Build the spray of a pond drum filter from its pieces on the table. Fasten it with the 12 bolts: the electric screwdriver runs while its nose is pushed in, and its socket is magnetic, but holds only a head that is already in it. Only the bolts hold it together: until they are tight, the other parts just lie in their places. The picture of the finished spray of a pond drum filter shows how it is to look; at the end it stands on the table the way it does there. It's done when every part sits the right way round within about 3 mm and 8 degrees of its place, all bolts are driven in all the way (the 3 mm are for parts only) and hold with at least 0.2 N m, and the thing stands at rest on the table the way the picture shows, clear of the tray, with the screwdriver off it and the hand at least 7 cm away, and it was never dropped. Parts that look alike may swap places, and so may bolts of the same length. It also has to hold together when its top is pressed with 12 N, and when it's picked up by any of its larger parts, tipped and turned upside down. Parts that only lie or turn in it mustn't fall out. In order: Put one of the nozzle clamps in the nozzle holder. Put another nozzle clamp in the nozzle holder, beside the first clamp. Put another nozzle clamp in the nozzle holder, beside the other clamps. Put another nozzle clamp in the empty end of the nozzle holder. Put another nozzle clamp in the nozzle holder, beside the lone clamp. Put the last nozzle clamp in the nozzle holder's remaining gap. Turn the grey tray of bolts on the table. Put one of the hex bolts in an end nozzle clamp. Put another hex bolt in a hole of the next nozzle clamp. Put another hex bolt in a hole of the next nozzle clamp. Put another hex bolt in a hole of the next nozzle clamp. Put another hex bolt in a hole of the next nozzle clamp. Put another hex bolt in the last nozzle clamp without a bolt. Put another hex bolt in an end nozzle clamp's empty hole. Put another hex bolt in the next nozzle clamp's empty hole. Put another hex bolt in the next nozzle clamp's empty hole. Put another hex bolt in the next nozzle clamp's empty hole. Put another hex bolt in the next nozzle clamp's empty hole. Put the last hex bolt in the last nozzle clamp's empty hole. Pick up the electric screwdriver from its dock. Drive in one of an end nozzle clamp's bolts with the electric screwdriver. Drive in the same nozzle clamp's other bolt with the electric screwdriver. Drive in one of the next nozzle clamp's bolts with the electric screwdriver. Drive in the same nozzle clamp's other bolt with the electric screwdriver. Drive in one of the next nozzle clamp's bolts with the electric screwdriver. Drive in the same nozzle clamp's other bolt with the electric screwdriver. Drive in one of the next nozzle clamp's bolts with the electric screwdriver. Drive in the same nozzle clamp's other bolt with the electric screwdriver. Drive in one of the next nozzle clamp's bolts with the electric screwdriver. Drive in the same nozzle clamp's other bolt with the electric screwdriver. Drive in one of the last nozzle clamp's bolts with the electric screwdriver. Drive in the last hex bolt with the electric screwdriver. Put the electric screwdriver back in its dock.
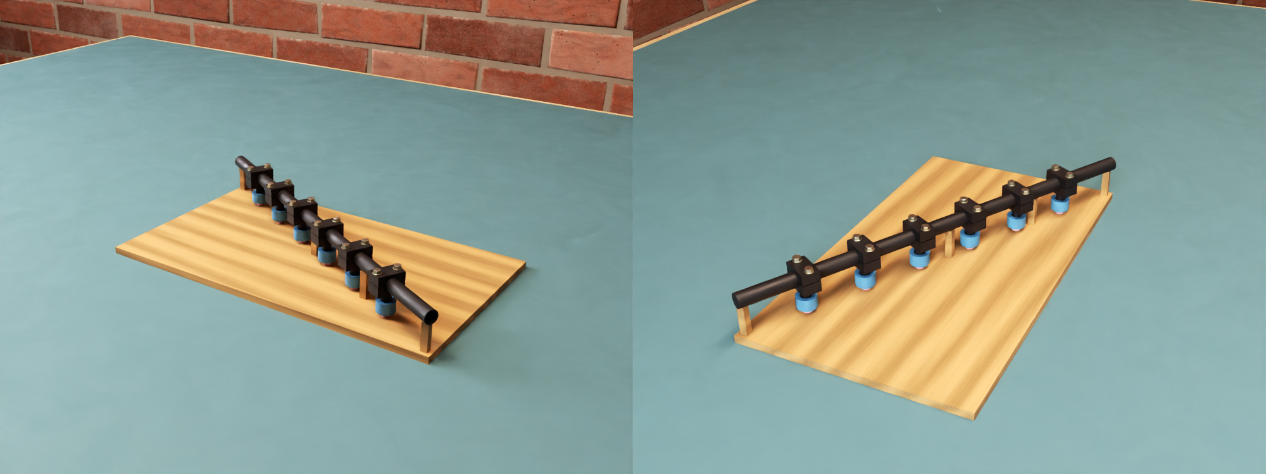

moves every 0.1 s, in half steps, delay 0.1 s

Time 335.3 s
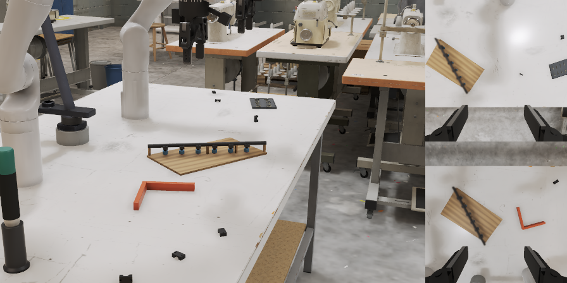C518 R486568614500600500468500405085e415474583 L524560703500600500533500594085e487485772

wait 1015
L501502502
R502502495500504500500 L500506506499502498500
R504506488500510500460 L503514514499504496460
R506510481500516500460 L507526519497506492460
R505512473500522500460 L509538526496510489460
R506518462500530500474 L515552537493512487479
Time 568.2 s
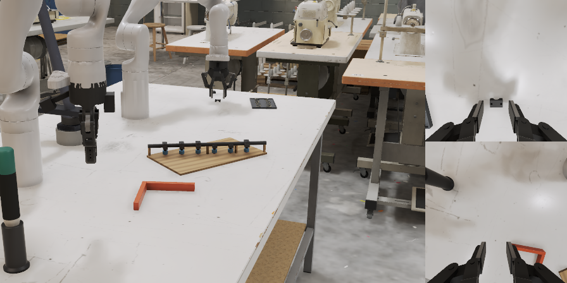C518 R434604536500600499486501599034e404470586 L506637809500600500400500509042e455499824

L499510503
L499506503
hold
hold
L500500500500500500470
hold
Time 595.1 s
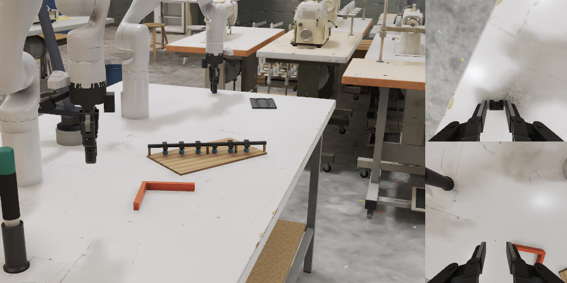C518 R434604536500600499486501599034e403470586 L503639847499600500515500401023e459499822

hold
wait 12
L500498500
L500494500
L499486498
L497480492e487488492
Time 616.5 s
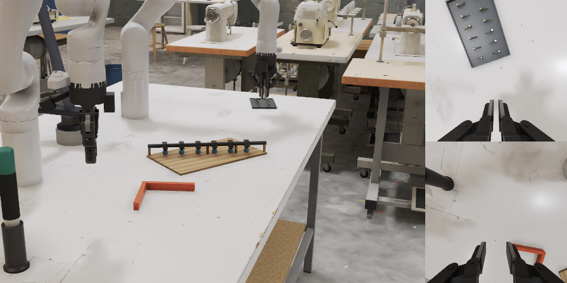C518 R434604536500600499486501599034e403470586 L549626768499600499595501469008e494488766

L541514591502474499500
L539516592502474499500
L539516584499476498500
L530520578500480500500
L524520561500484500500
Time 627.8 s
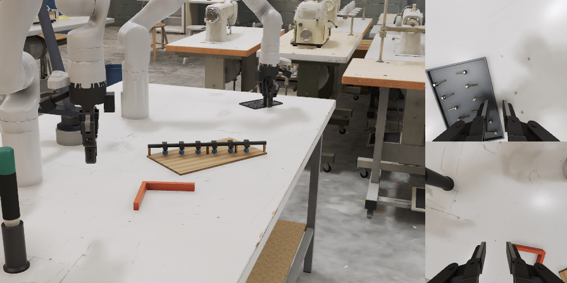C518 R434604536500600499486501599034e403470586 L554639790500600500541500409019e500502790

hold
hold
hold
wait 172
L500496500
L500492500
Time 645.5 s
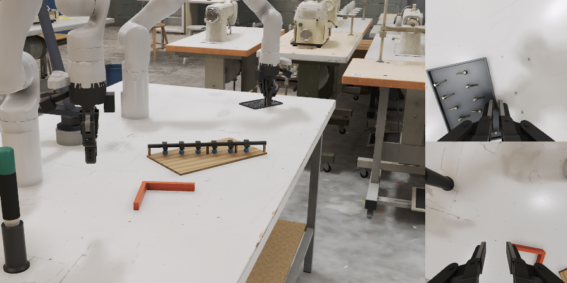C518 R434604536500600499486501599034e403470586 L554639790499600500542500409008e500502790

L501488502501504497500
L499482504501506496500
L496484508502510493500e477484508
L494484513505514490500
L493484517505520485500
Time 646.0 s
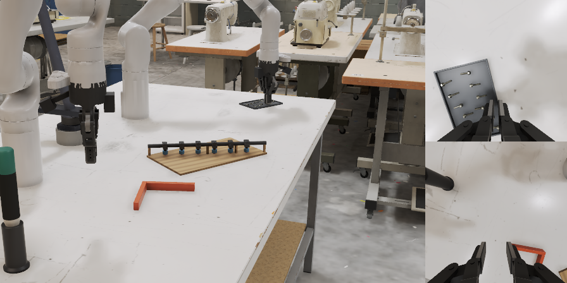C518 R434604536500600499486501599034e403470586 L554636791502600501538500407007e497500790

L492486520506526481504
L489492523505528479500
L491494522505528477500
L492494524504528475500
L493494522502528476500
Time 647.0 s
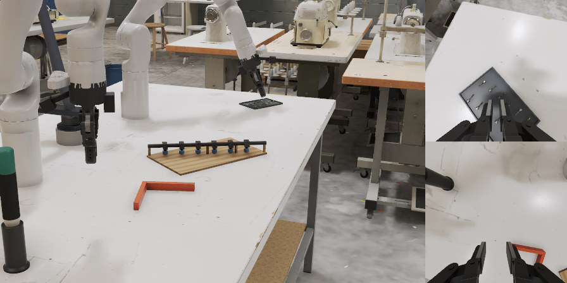C518 R434604536500600499486501599034e404470586 L550632802540592497491501400011e473494808

L493498522494530477500
L493500522492528477500
L493498522492528477500
L491500522490528478500
L490500520490528478500e371670603
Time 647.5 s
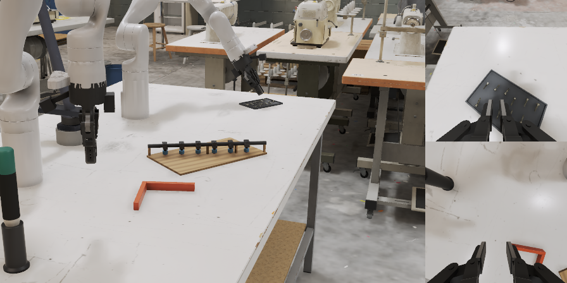C518 R434604536500600499486501599034e404470586 L548631807554582481466500406011e448512836

L492502520488528479500
L493502522487526481500
L492504520488526483500
L491506516486526484500
L491508512486526484500
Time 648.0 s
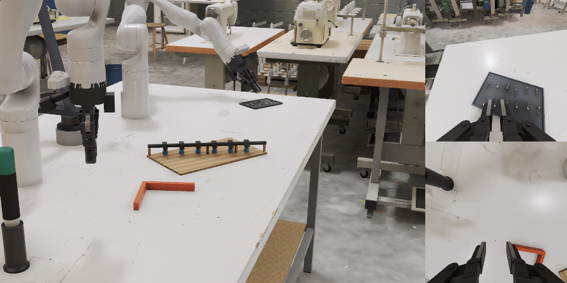C518 R434604536500600499486501599034e404470586 L546631813561569460444501417011e422553854

L493512509486524486500
L497514503487520488500
L501516502489514493500
L504514499492510496500
L505512496
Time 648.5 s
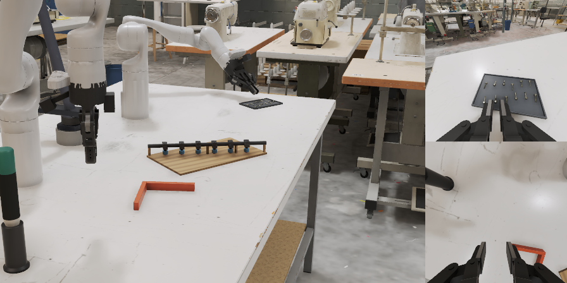C518 R434604536500600499486501599034e404470586 L544633815559556442430501429011e418580855

L503510497
L503504497
hold
hold
hold
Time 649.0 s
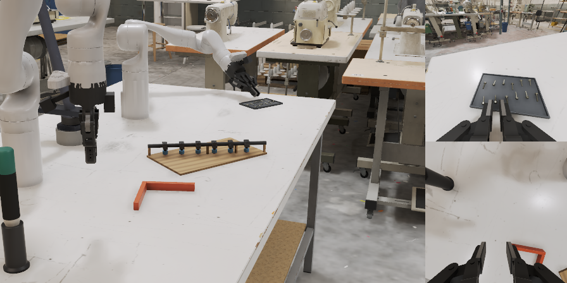C518 R434604536500600499486501599034e403470586 L545635815558555440428500430011e420582855

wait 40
L504502499
L507502495
L511506490
L512508487
L512512485
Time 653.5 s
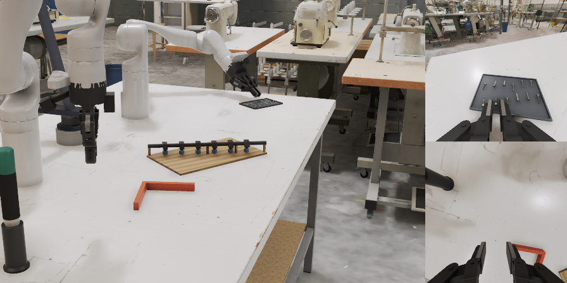C518 R434604536500600499486501599034e403470586 L546635814558555440428500430011e421582856

L511512490
L506512494
L503508497
L500506500
L500504500
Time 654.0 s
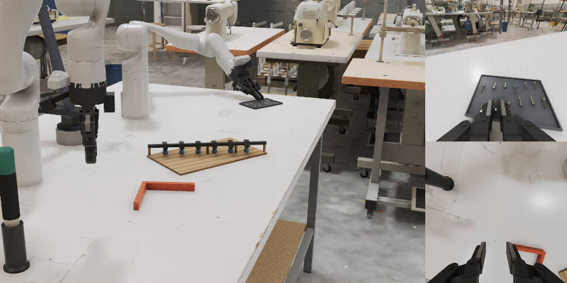C518 R434604536500600499486501599034e403470586 L548638812558555440428500430011e423584856

hold
L500504500500500500495
L500504500500500500495
L500504500500500500495
L499504498500502500494
L498500501
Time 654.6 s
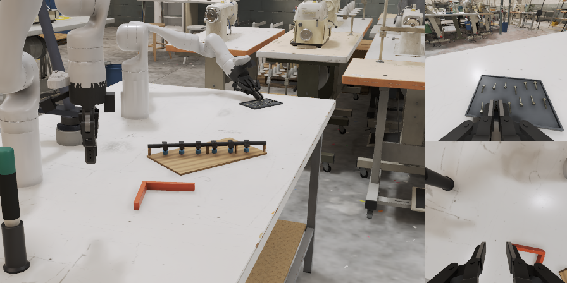C518 R434604536500600499486501599034e403470586 L548638812559554440428500430006e423584855

hold
L500504500
L502504499
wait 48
L500502500
L500496500
L497490492503500501500
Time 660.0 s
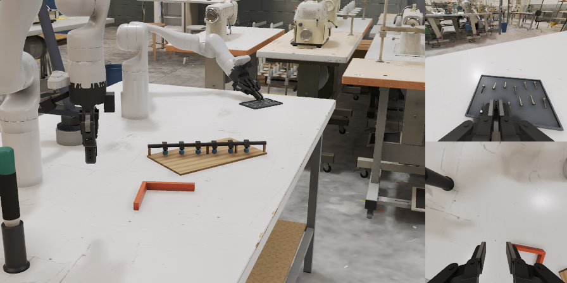C518 R434604536500600499486501599034e403470586 L548638812558554440428500431006e423585855

L494482483503500503500
L484476467506502506500
L474474452507506508500
L468476433510508509500e503430501
L461482421513508512500
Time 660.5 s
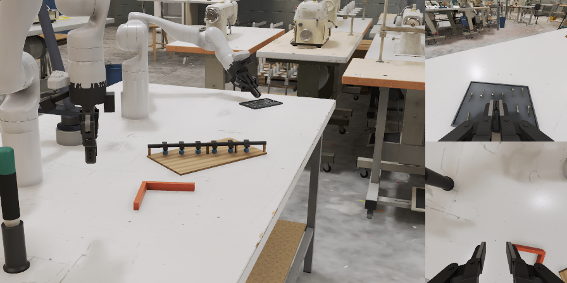C518 R434604536500600499486501599034e403470586 L544633804554560441426500433006e423575856

L458482413515510514500
L456480414517510513500e530394489
L456482414515510512500
L458486413515510512500
L460488412517510513500
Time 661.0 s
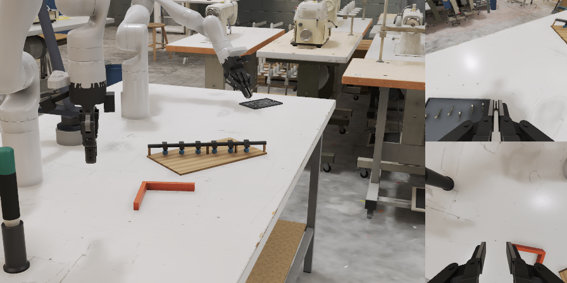C518 R434604536500600499486501599034e403470586 L534629781542573446421500439006e429550854

L460486412517510513500
L458486411517510511500
L457486409517510511500
L456488407517510511500
L457488409517510511500e584392398
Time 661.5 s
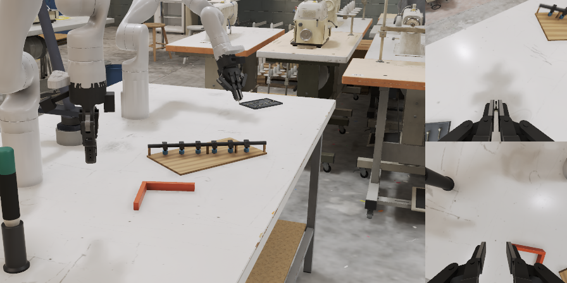C518 R434604536500600499486501599034e403470586 L523626758529585455416500446006e448518840

L456488412517510511500
L458488413519510510500
L458488413519510510500
L459490415519510510500
L458492417519510510500
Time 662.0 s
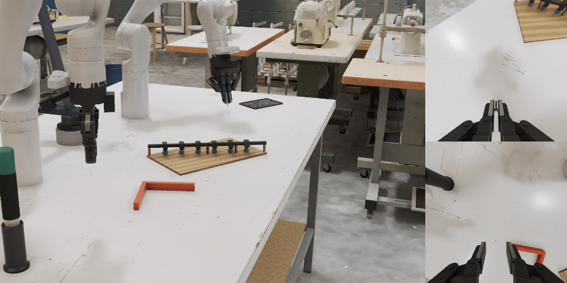C518 R434604536500600499486501599034e403470586 L512623735517593468411500454006e468492809

L459492415518510508500e546466386
L458492413518510508500
L456492412518512508500
L456494412518512508500
L456496412518510508500
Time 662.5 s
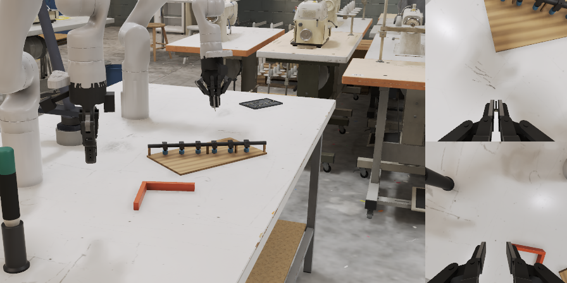C518 R434604536500600499486501599034e403470586 L501621713507598483408500462006e479482778

L456498414520510508500
L452500413520510508500
L453500411520510508500
L455500410519510506500e541532388
L457498409519510506500
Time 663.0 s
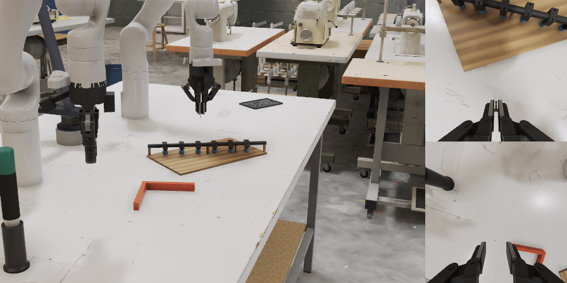C518 R434604536500600499486501599034e403470586 L489621690500600500405500470006e490485750

L457498409519510506500
L459498409521510505500
L457500409521510505500
L456500407520510503500e502558376
L459502409520510503500
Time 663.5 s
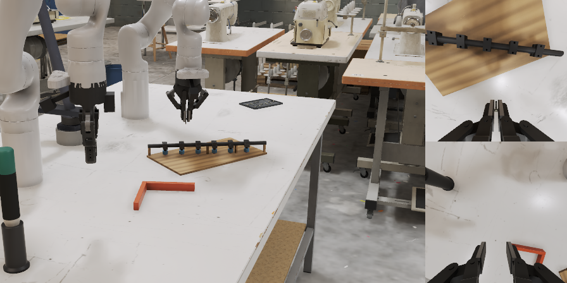C518 R434604536500600499486501599034e403470586 L478620666495598518402499478006e496496719

L461504410520510503500
L462504412520510503500
L463508420518510502500
L469514432515508501500
L481520452511506500500
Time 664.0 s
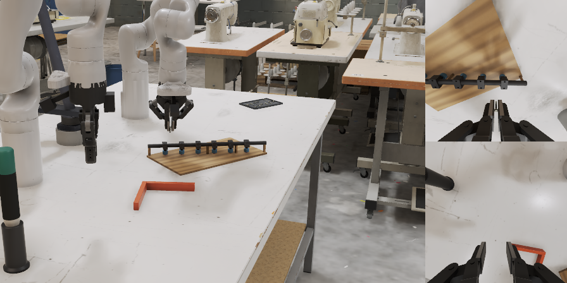C518 R434604536500600499486501599034e403470586 L468621644494593535401499486006e491512689

L487520469506504500500
L494516483
L497512492
L501508497500500500500e506512498
hold
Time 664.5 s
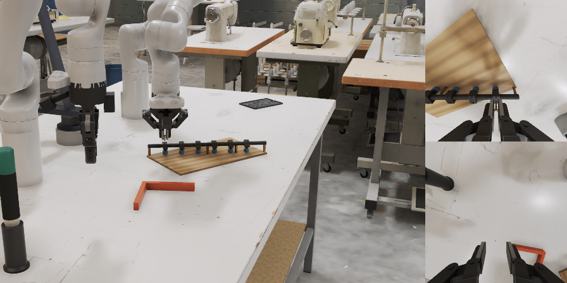C518 R434604536500600499486501599034e403470586 L465625638495592539401500489006e486521678

L502500499
hold
hold
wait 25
L498504501
L498506501
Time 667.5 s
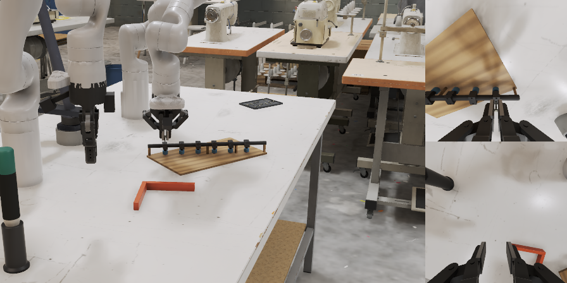C518 R434604536500600499486501599034e403470586 L465625638495592540401499489006e487522677

L499508503502500499500
L501508502
L500508500
L500506500
hold
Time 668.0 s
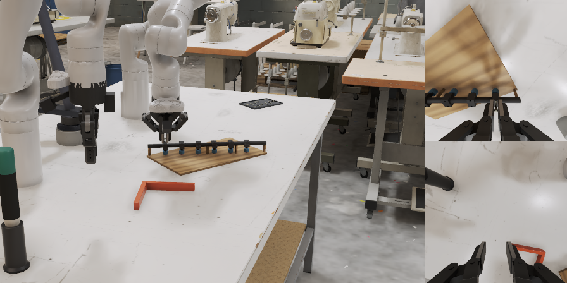C518 R434604536500600499486501599034e403470586 L465627638495591541401500489006e487523677

L501502502
hold
L498500501
L498500501
hold
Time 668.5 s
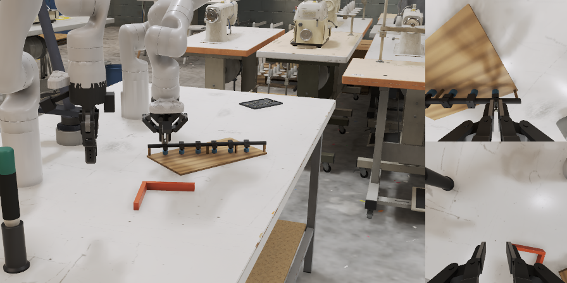C518 R434604536500600499486501599034e403470586 L465628639495591540401500489006e487523677

L501502502
hold
hold
hold
hold
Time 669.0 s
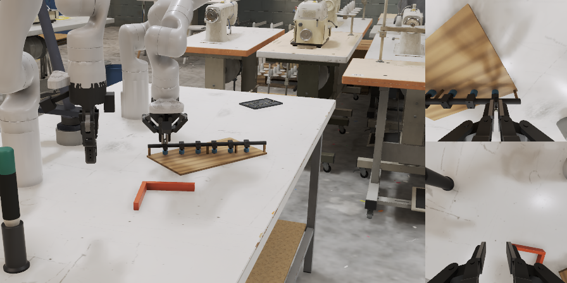C518 R434604536500600499486501599034e403470586 L465628639495591540401500489006e487523677

hold
hold
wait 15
L500502500
L500504500
L501506502
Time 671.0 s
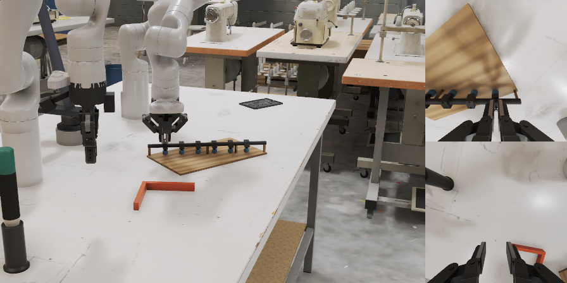C518 R434604536500600499486501599034e403470586 L465628639495591540401500489006e487523677

L503506501
hold
L502504499
L500504500
hold
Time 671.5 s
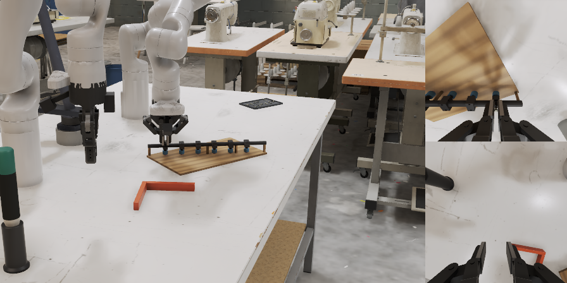C518 R434604536500600499486501599034e403470586 L466629639495591541401500489006e487524676

hold
hold
L500502500
hold
hold
hold
hold
L500504500
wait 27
L502504499500500500514
L502504499500500500506
L500504500
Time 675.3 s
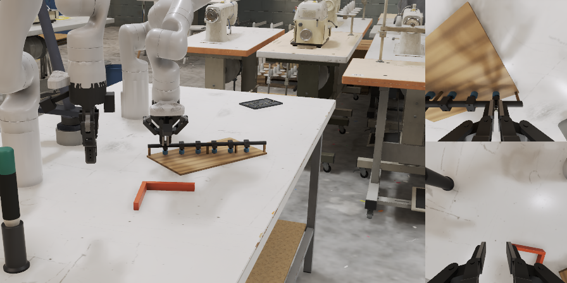C518 R434604536500600499486501599034e403470586 L466629639495591541401500489006e487524676

hold
hold
hold
hold
hold
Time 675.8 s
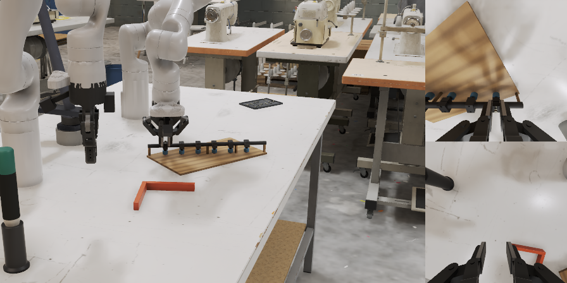C518 R434604536500600499486501599034e403470586 L466630639495591541401500489012e487524676

hold
hold
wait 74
L500496500
L500492500
L504484505
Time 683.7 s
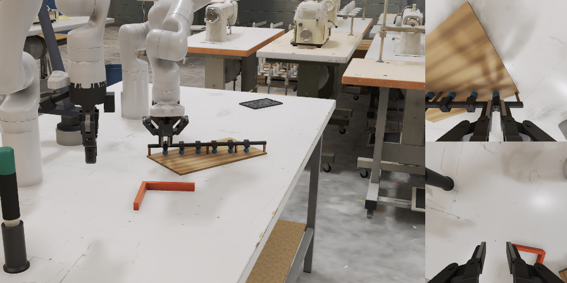C518 R434604536500600499486501599034e403470586 L466629639495591541401500489012e487524676

L507478514500498500503
L515474531500496500503
L519474546498496501503
L525480565498496501496
L529484577497494499500e534456573
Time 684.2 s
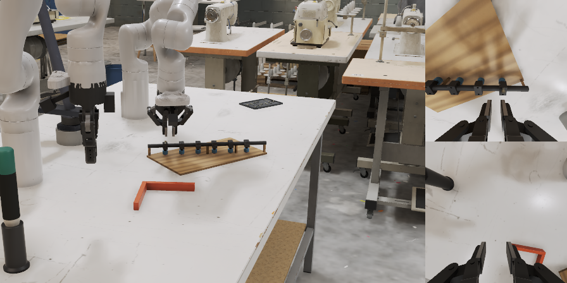C518 R434604536500600499486501599034e403470586 L469624646494592540401500487015e490518682

L533492586496492499500
L536492589494494500500
L537494593494494500500
L542492593491492499500
L542492593491492499500e517454607
